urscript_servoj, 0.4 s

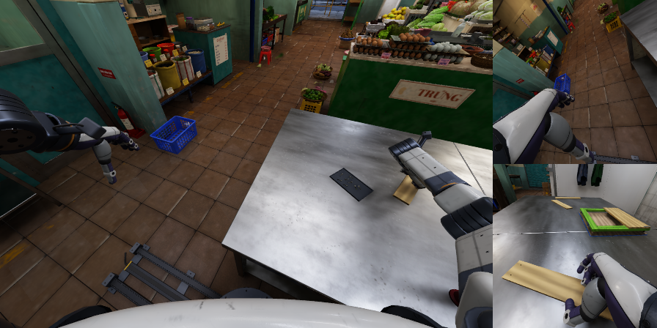R joints 54 53 -56 46 24 -85 148, 550 -721 31, 34 -41 -85, -77 -64 0, 35, tips 15 12 111, 15 82 112, 6 43 74, -10 40 66, -21 39 60. L joints 74 87 -56 134 75 -78 48, 429 330 267, 0 0 -100, -100 0 0, 96, tips 15 12 123, 21 -106 124, 4 -106 125, -13 -107 122, -28 -104 102. Torso joints 641. Base. Head 0 48. Camera 129 0 591, 67 0 -74, 0 -100 0
servoj([0.9392, 0.9186, -0.9807, 0.8021, 0.4271, -1.4815, 2.5777]) # right
rq_move(161) # right
set_thumb([0.015, 0.012, 0.111]) # right
set_index([0.015, 0.082, 0.112]) # right
set_middle([0.006, 0.043, 0.074]) # right
set_ring([-0.010, 0.040, 0.066]) # right
set_little([-0.021, 0.039, 0.060]) # right
servoj([1.2884, 1.5220, -0.9696, 2.3470, 1.3100, -1.3691, 0.8392]) # left
rq_move(0) # left
set_thumb([0.015, 0.012, 0.123]) # left
set_index([0.021, -0.106, 0.124]) # left
set_middle([0.004, -0.106, 0.125]) # left
set_ring([-0.013, -0.107, 0.122]) # left
set_little([-0.028, -0.104, 0.102]) # left
set_torso([0.641])
set_base([0.000, 0.000, 0.0000])
set_head([0.0006, 0.8367])

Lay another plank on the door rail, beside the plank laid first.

servoj([0.9387, 0.9112, -0.9816, 0.7901, 0.4229, -1.4742, 2.5777]) # right
rq_move(162) # right
set_middle([0.006, 0.044, 0.075]) # right
set_ring([-0.010, 0.041, 0.066]) # right
set_base([0.000, 0.000, 0.0001])
